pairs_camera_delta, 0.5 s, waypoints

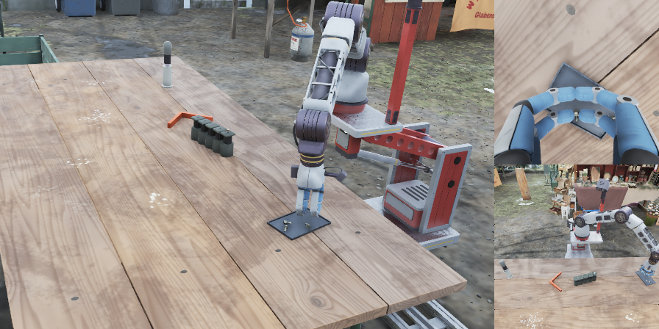R 167 131 1487, 1 91 42, -28 40 -87, 0, tips 18 -7 130, 18 5 129, -18 10 131, -18 -12 131. Base. Camera 1544, 7 -90 -44

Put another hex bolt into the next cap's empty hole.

position x=-84 y=-126 z=+93 rotation rx=-12.9 ry=+26.8 rz=-12.9 thumb thumb_x=+0 thumb_y=+2 thumb_z=-1 index index_x=+0 index_y=-4 index_z=-3 middle middle_x=+0 middle_y=-7 middle_z=-4 ring ring_x=+0 ring_y=+6 ring_z=-4
